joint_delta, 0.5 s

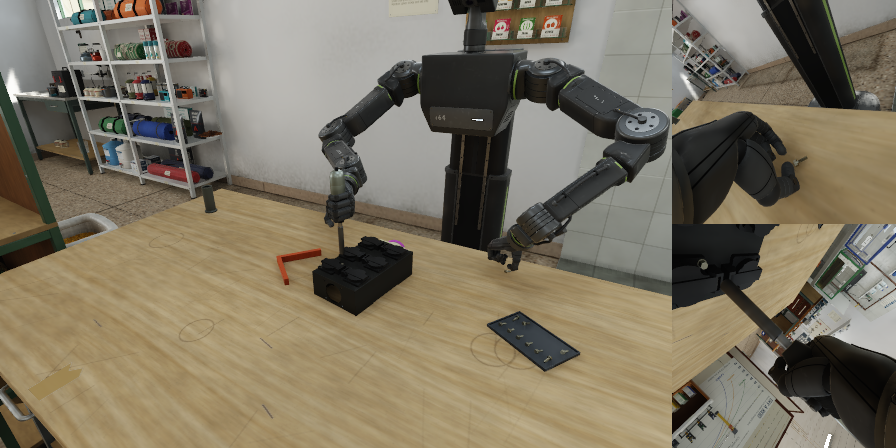R joints 53 29 -68 83 -13 -27 -20, 708 -91 220, 96 -26 -10, 24 96 -16, 0, tips 31 55 85, 16 28 63, 5 26 63, -7 22 60, -18 22 59. L joints 63 56 -101 91 114 -63 -102, 369 238 19, -6 3 -100, 56 83 -1, 4, tips 14 -27 90, 15 -51 92, 6 -36 62, -8 -34 56, -18 -33 49. Torso joints 752. Base. Camera 1338 426 577, -72 -55 -42, -59 81 -5

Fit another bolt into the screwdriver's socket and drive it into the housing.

R503501498502506498499500t497504498i502509482m499512484r499514483l500511479 L484506499497498513489499t500500500i500501500m500500499r500500500l500500500 B500500500
